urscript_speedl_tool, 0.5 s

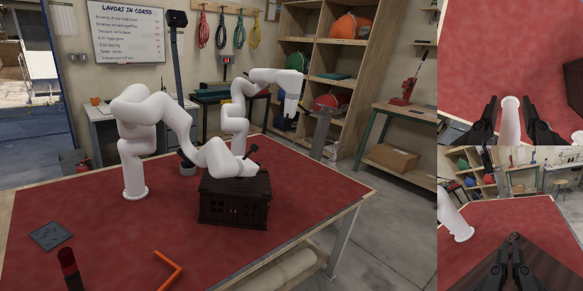R 191 524 921, 66 32 68, 67 17 -72, 6. L 408 432 1243, 0 100 0, -44 0 -90, 40. Camera 762, 2 42 91, 100 -5 0

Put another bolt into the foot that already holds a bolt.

speedl(in_tool([0.004, -0.009, 0.103, 0.01, 0.14, -0.26]), a=5) # right
rq_move(255) # right
speedl(in_tool([0.000, 0.000, 0.000, 0.00, 0.00, 0.00]), a=5) # left
rq_move(142) # left
